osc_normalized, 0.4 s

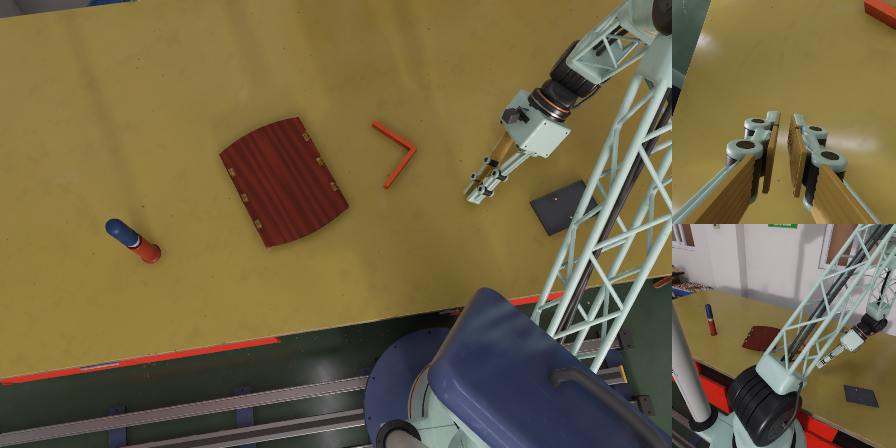R 492 -67 69, -41 52 -75, 89 5 -46, 11. Base. Camera 97 311 1235, 30 -3 -95, -14 -99 -1

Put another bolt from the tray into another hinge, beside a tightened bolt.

[-0.123, -0.413, -0.020, 0.341, -0.082, -0.175, 0.88, 0.000, 0.000, 0.000]
